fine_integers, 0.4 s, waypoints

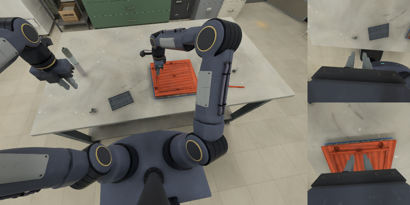R 554 -117 99, 1 0 -100, 100 -2 1, 27. L 373 291 281, -1 0 -100, 0 -100 0, 23. Base. Camera 35 -9 689, 45 -7 -89, -16 -99 0
55401,-11683,9944,22471,21929,114,2679,37280,29066,28120,-31408,43,164,2290,0,0,0

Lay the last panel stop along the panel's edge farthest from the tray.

53232,-19932,10533,25522,18271,80,2679,37275,29051,28126,-31416,44,169,2290,0,3,4
